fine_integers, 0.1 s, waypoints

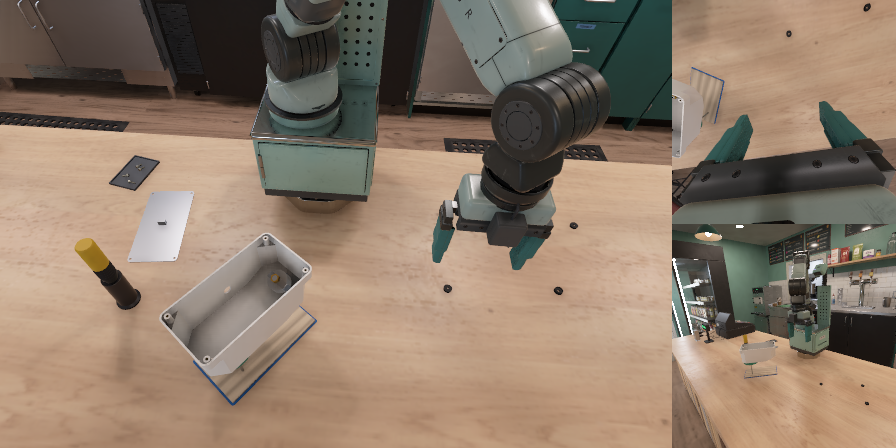R 407 263 316, 0 0 -100, 2 100 0, 94. Camera 726 97 756, -62 -5 -78, -8 100 1
40719,26251,31562,-289,-31387,39,9400

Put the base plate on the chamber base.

43217,20447,32562,-1472,-31357,41,9000
